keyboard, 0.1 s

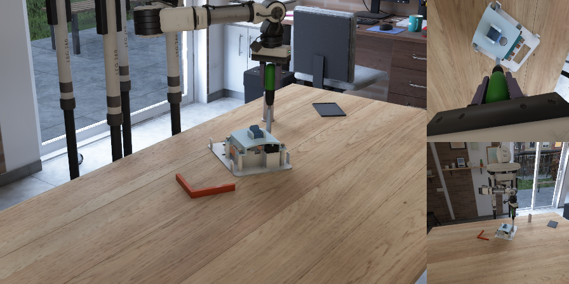R 175 543 1828, 0 100 0, -90 0 43, 35. Base. Camera 779, 0 37 93, 100 0 0

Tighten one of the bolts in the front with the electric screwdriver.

> e4 x10
